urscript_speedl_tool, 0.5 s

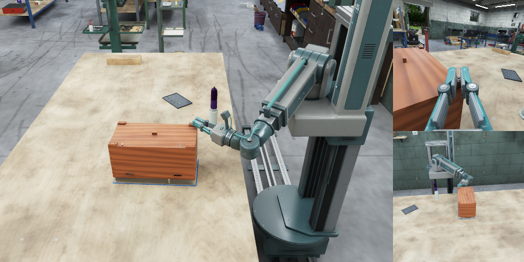R 3 706 1144, -81 -9 59, 59 -12 80, 6. Base. Camera 899, 0 55 84, 100 0 0

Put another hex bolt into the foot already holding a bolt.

speedl(in_tool([0.000, 0.000, 0.000, 0.00, 0.00, 0.00]), a=5)
rq_move(225)
set_base([0.000, 0.000, 0.000])
